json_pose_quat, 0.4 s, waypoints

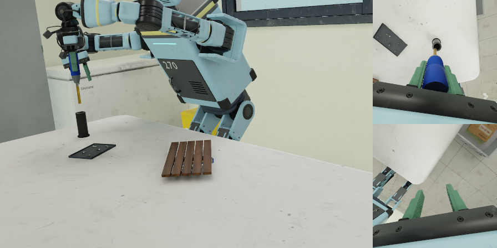R 448 -270 183, -17 15 -97, 72 -66 -23, 48. L 602 1 275, 0 0 -100, -50 -86 0, 36. Base. Camera 1343 1627 453, -59 -77 -24, -78 62 -8
{"right": {"position": [0.448, -0.270, 0.183], "rotation": [0.104, -0.909, -0.402, 0.048], "gripper": 0.048}, "left": {"position": [0.602, 0.001, 0.275], "rotation": [0.001, 0.966, -0.260, 0.001], "gripper": 0.036}, "base": [0.000, 0.000, 0.000]}

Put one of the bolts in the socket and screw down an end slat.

{"right": {"position": [0.448, -0.269, 0.183], "rotation": [0.104, -0.909, -0.401, 0.049]}, "left": {"position": [0.602, 0.002, 0.276], "rotation": [0.001, 0.966, -0.260, 0.002], "gripper": 0.000}, "base": [0.004, 0.031, 0.000]}
